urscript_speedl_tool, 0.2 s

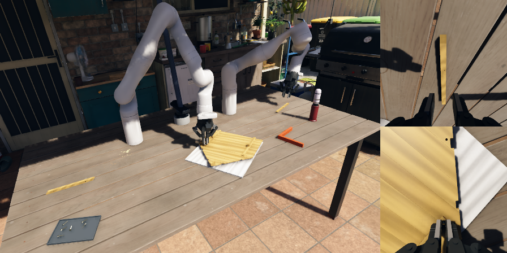R 36 586 977, -2 100 -8, -99 -3 -13, 5. L 612 551 1448, -29 91 -31, 72 0 -69, 26. Camera 641, -3 46 89, 100 7 0

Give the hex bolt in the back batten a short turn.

speedl(in_tool([0.000, 0.000, 0.000, 0.00, -0.03, 0.01]), a=5) # right
rq_move(218) # right
speedl(in_tool([0.000, 0.000, 0.000, 0.00, 0.00, 0.00]), a=5) # left
rq_move(178) # left
